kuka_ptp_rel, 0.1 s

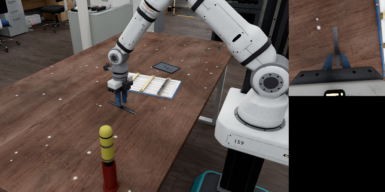R joints 88 44 100 -1 36 14, 82 -551 31, 0 0 -100, -98 20 0, 26. Torso joints 463. Base. Camera 856 -45 603, -77 -39 -51, -45 89 0

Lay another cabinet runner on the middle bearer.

PTP_REL {A1 0.01, A2 0.47, A3 -0.27, A4 -0.01, A5 -0.20, A6 -0.01}
